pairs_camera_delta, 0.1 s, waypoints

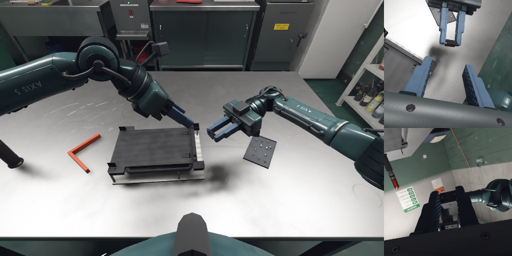R 63 16 510, -83 50 -23, 51 55 -66, 23. L -21 -27 441, 65 43 63, 39 52 -76, 45. Base. Head 0 44. Camera 1333, 0 -72 -69

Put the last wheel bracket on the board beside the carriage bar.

R: position x=-15 y=-11 z=-2 rotation rx=-9.5 ry=+1.8 rz=+1.7 grip=-3 | L: position x=+24 y=+6 z=+25 rotation rx=-2.7 ry=-1.4 rz=-6.4 | base forward=+0 left=+0 turn_left=+0.0 | head pan=+0.1 tilt=-0.4
